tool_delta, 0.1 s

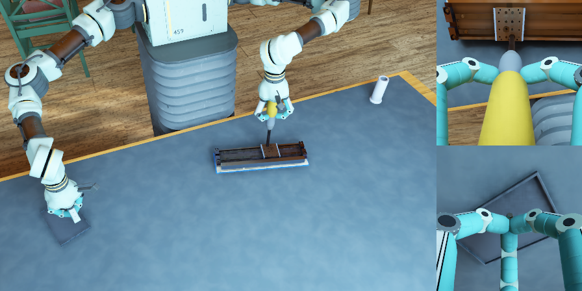R -428 953 604, 0 100 0, -38 0 -93, 0, tips 0 -8 133, 6 4 133, -7 4 133. L 169 818 887, 4 100 -1, -81 3 -59, 24, tips 0 21 131, 17 -10 132, -18 -10 131. Base. Camera 986, 0 73 68, 100 0 0

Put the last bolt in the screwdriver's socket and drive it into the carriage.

R504497494501501501501t500504498i494495496m505497496 L501499502500501500485t500486490i484516484m517505489 B500500500
